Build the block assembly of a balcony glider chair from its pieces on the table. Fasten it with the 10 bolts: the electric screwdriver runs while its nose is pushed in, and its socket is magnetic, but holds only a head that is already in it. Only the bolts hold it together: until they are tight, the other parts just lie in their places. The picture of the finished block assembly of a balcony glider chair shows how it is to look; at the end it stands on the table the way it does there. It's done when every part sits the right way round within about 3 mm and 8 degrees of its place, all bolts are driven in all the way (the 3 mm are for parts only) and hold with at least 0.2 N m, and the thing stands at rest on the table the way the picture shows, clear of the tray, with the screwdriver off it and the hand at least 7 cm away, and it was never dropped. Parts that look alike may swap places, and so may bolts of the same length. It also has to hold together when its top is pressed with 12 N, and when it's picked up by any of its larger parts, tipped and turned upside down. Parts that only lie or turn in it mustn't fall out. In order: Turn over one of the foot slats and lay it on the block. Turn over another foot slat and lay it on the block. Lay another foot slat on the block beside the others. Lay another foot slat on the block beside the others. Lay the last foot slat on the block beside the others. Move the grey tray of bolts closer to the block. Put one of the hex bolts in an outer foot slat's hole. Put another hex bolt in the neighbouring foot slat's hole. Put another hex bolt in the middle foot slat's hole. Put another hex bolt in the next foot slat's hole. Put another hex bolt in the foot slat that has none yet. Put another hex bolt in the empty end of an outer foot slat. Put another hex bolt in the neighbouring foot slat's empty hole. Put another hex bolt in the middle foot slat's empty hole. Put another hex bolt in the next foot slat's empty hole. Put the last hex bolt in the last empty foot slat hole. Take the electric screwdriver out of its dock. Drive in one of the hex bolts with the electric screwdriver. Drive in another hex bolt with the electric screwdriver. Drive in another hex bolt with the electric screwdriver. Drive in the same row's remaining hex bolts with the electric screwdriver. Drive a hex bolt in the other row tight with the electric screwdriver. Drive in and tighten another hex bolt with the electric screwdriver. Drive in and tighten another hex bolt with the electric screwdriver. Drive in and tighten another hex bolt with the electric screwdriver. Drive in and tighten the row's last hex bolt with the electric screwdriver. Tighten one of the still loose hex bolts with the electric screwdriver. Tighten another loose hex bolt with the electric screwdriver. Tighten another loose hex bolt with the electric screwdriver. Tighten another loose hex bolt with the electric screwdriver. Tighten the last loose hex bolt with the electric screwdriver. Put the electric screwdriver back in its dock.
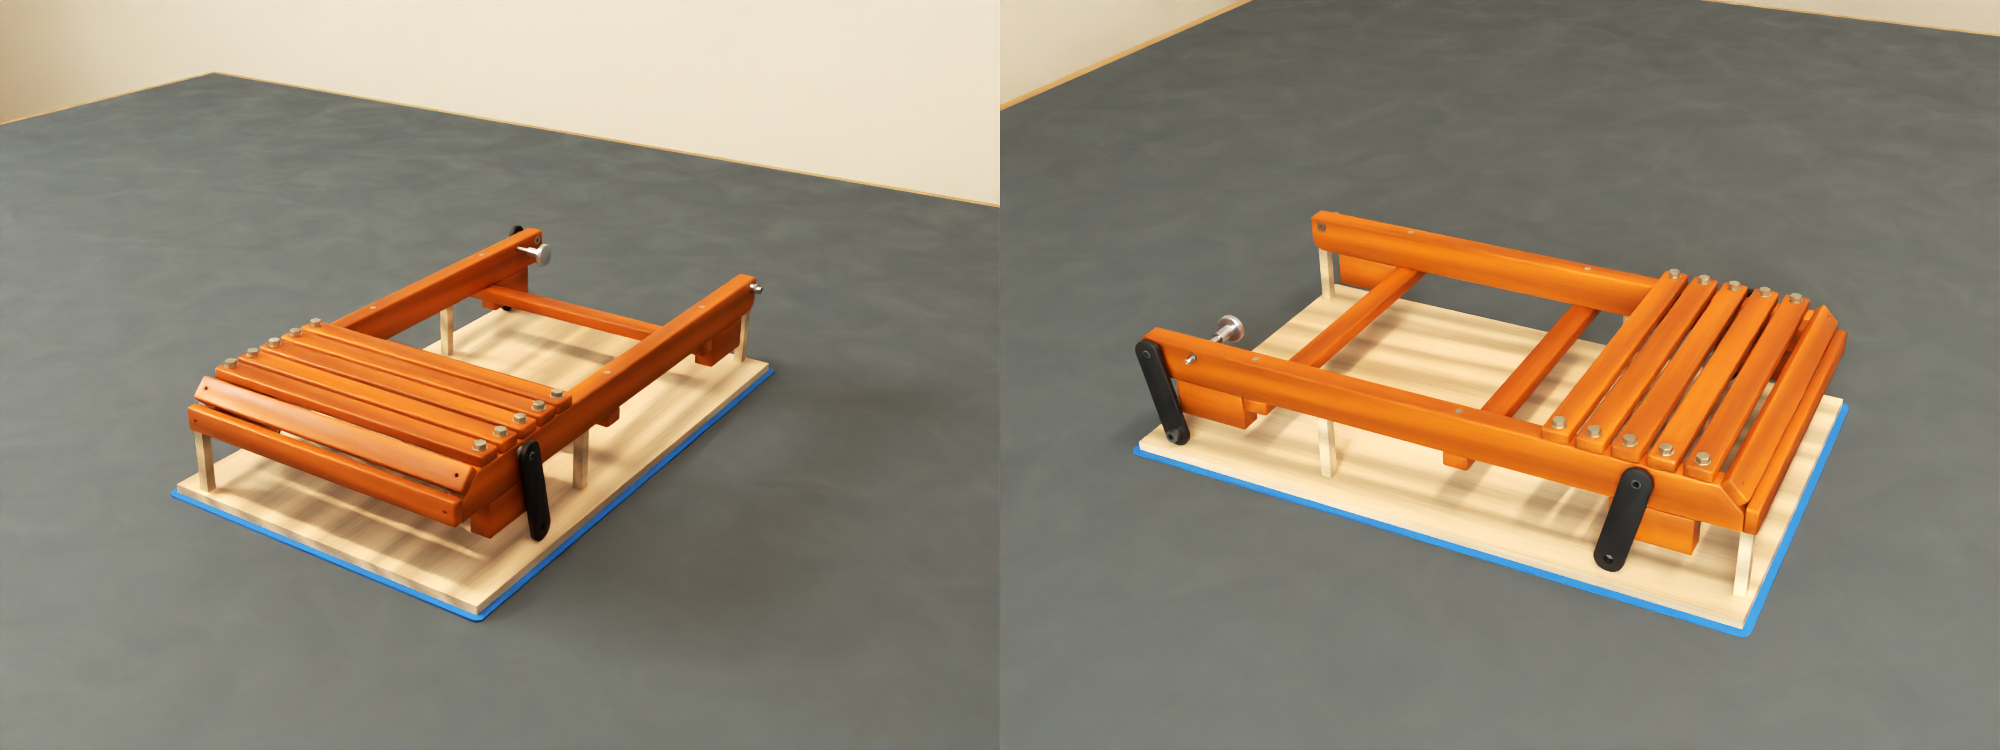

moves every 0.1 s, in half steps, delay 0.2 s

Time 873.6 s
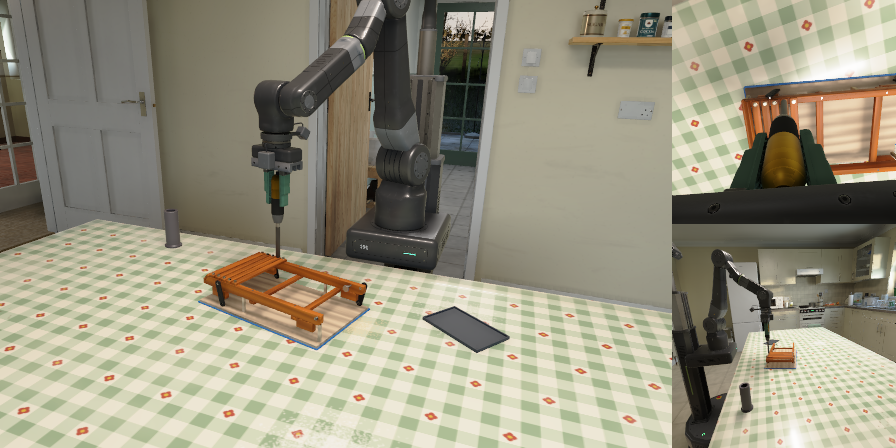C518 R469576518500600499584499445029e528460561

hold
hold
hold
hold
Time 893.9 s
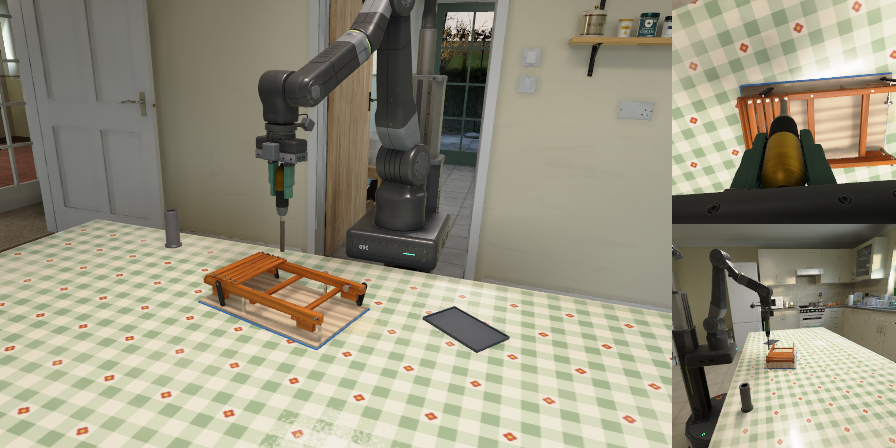C518 R470567517500600499584499445029e532458566

R419462559500508500500
R416470565500508500500
R416480567502508500500
R416486565502508500500
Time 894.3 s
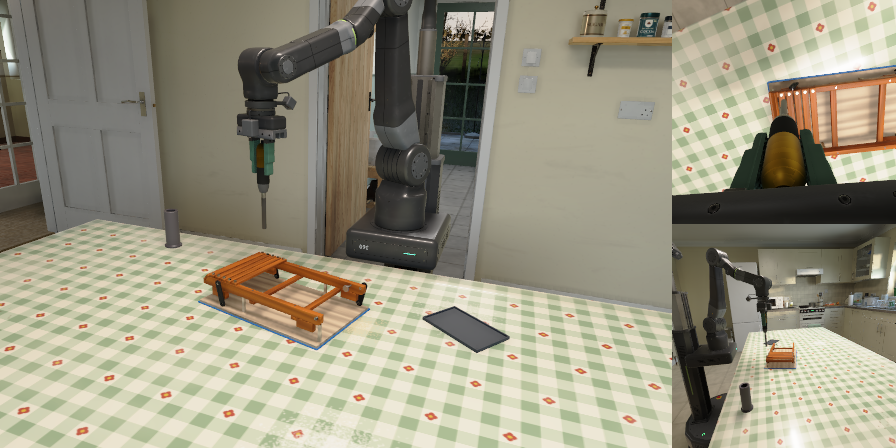C518 R455558528501600499580499441029e527459569

R414488563500508502500
R415486561500510502500
R417486561502510502500
R417490561502508500500
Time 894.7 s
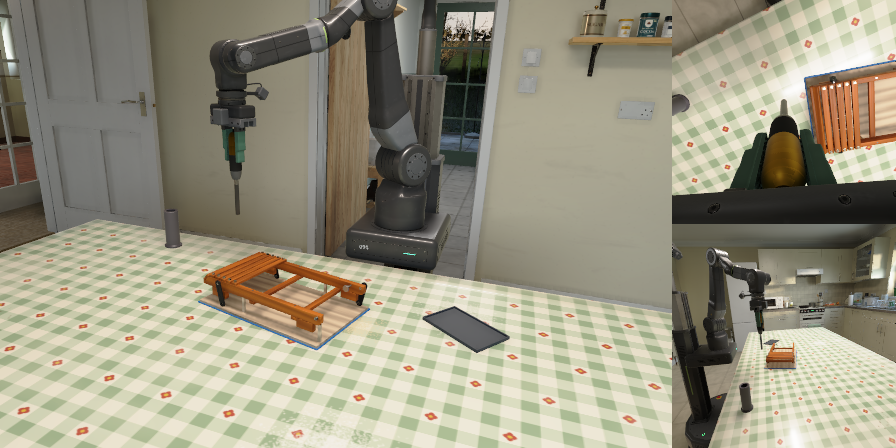C518 R436555542501600498577498436029e517461569

R419492561500508500500
R417492561500508502500
R417490559500508502500
R415494559500508500500
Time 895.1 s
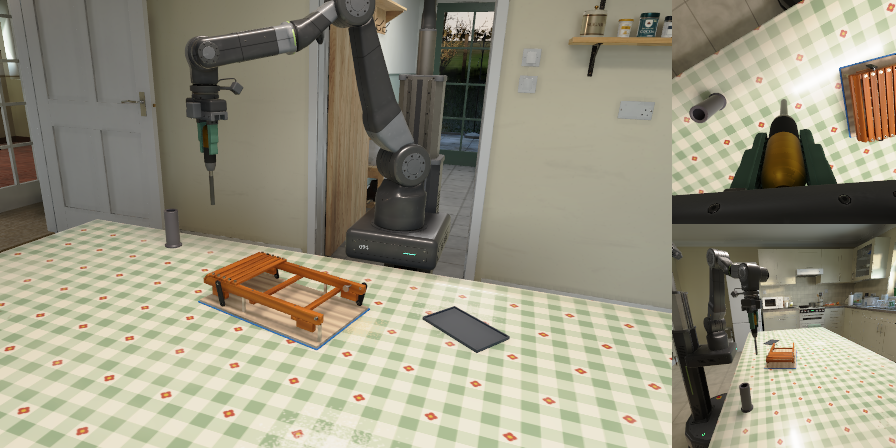C518 R418553555501600499572498431029e503467570

R413500559502508500500
R415512559502510502500
R421522559500510502500
R436536551
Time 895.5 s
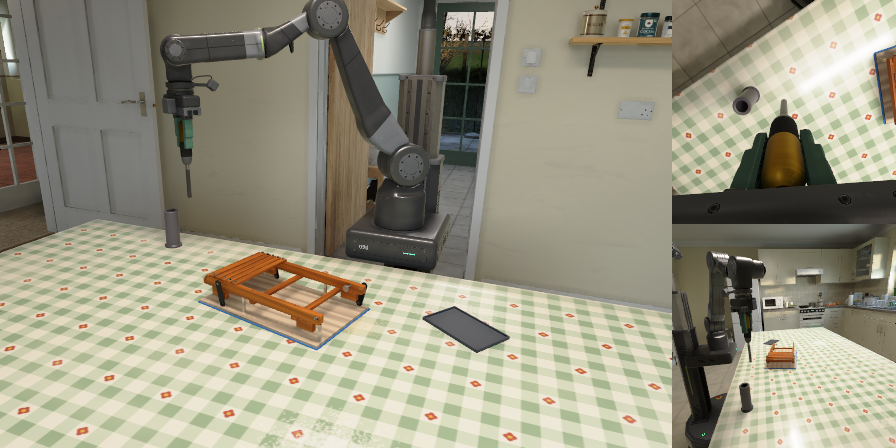C518 R401553566501600499569498427029e492473572

R456552535500504500500
R478562518
R495566506
R504566500
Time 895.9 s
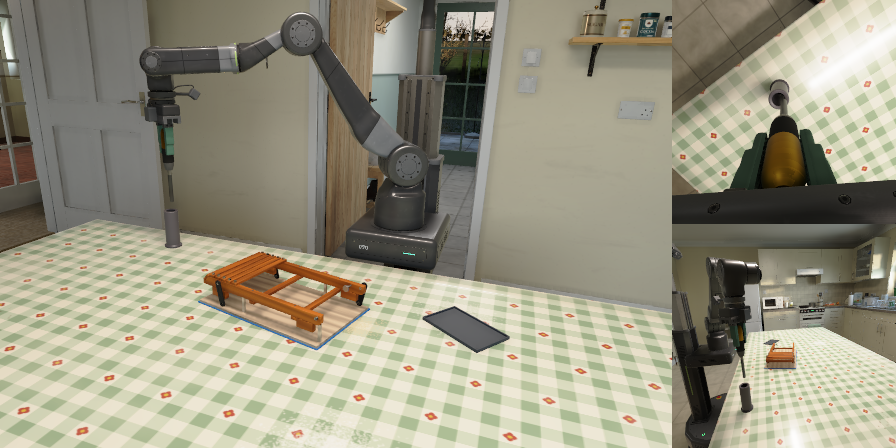C518 R386563577501600499564498424029e476484575

R504564498
R504564498
R504564498
R502556500
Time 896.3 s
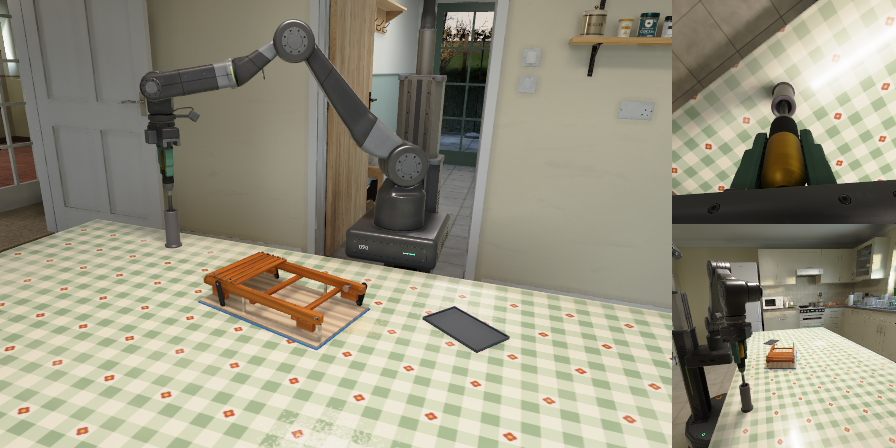C518 R386576577501600499564499424029e474487575

R502544500
R502528500
R504518502
R502508502
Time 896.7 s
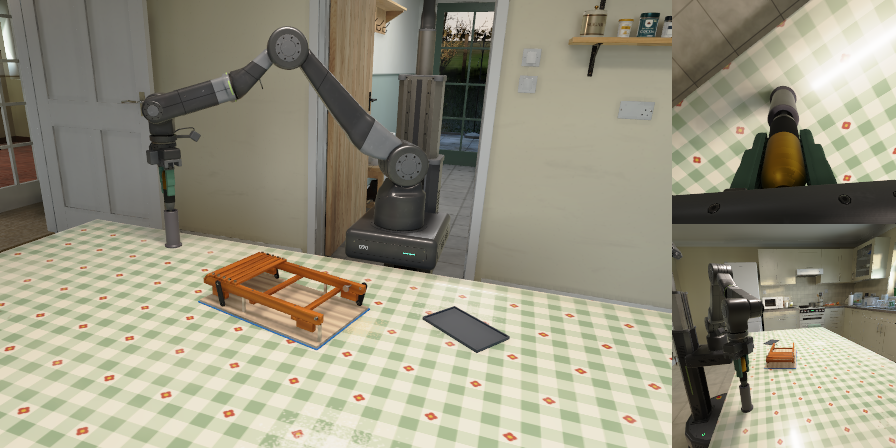C518 R386590577501600499564499424029e470491574

hold
hold
hold
hold
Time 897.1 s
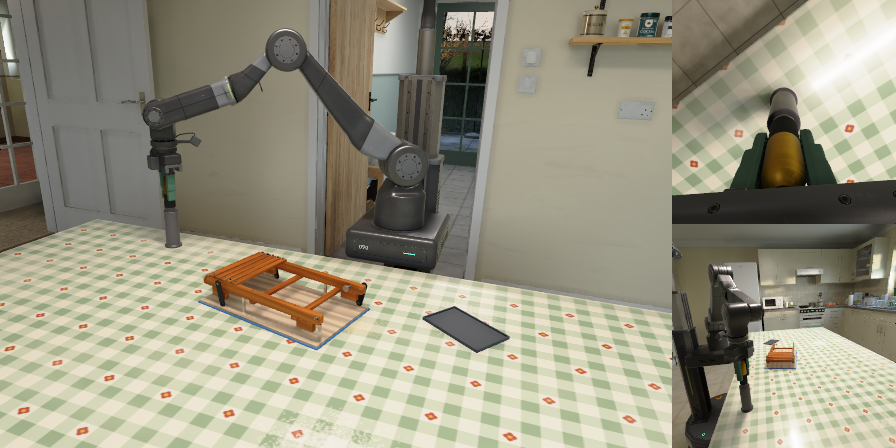C518 R386591577501600499564499424029e469491574

hold
R504502500500500502531
hold
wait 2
R502500500
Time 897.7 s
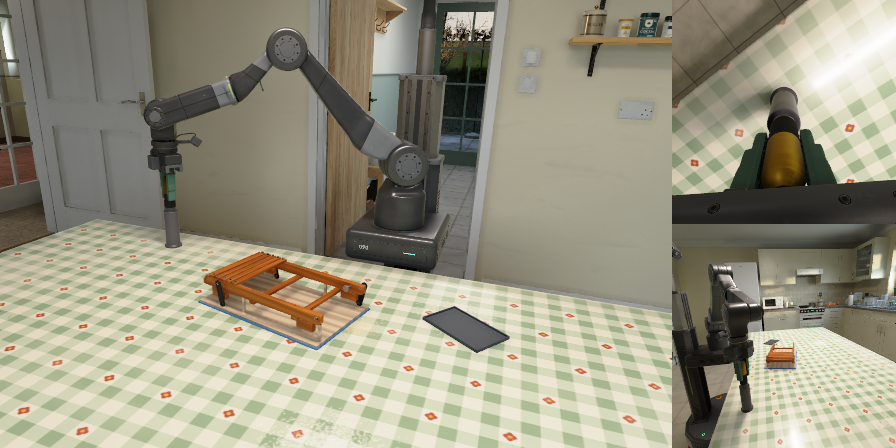C518 R386591577500600499564499424037e470491574

hold
R502496500
R502488500
R502476500
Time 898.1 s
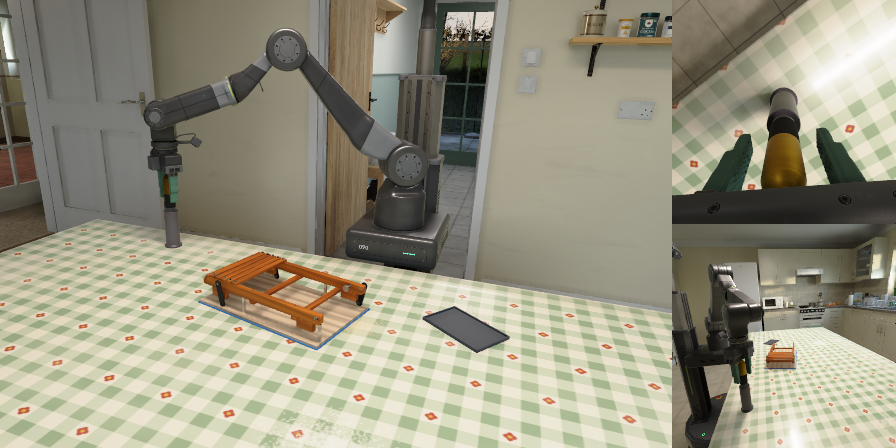C518 R386592577500600499564499424060e470491574

R502456500
R504440498
R504428498
R504426500
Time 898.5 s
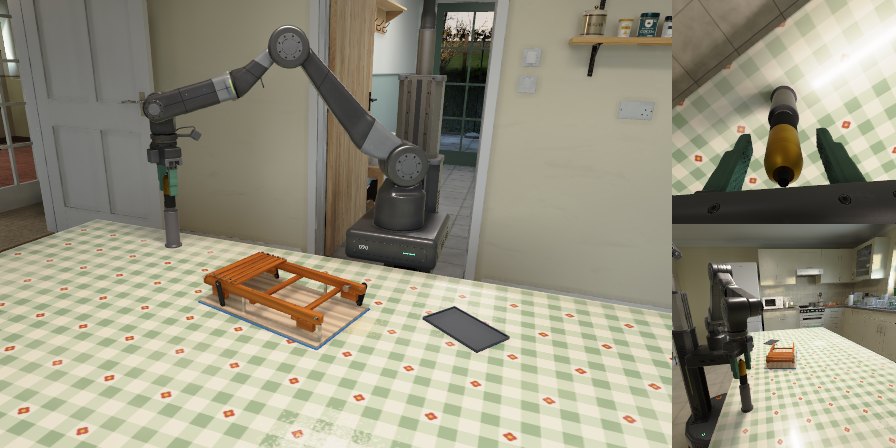C518 R386583577500600499564499424060e473488574

R502426502
R502434500
R502452500
R502470500
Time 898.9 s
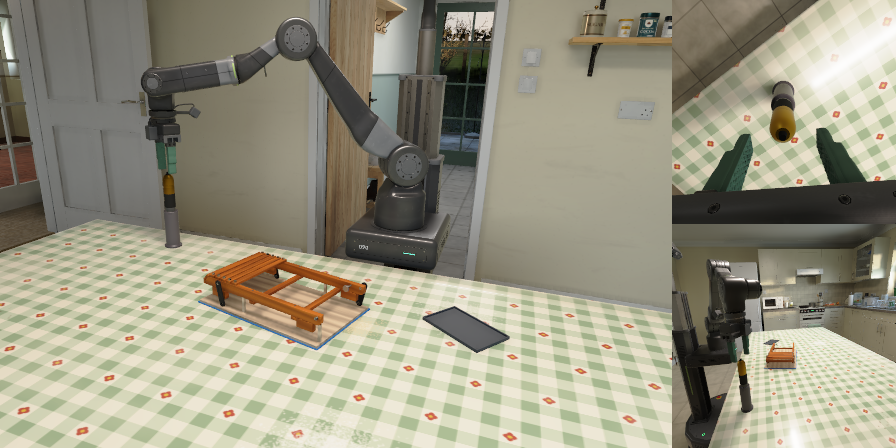C518 R386568577500600499564499424060e476484575

R502486502
hold
hold
hold
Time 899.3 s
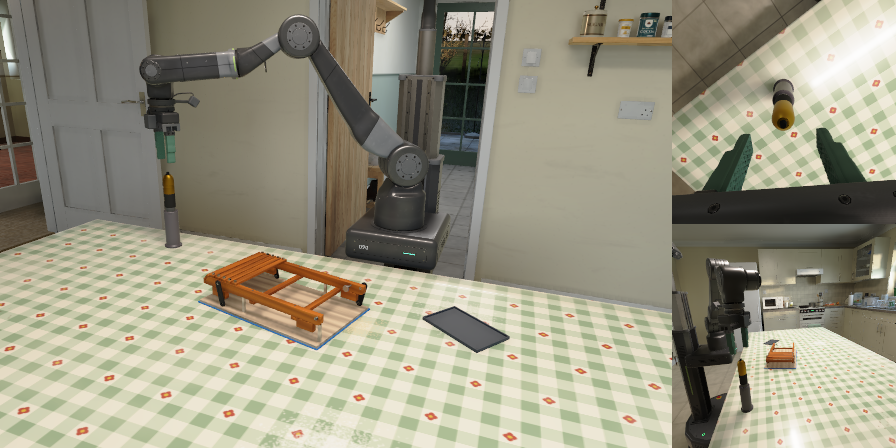C518 R386564577500600499564499424060e477483575

hold
hold
hold
hold
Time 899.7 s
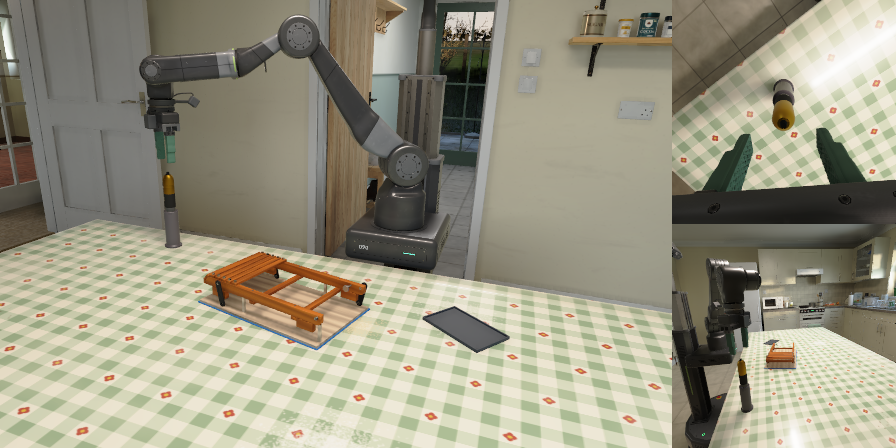C518 R386564577500600499564499424060e477483575

hold
hold
hold
hold
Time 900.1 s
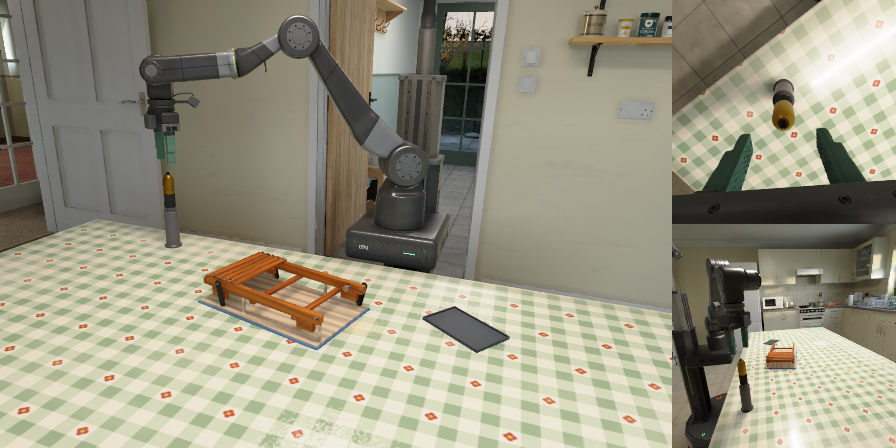C518 R386564577500600499564499424060e477483575

done
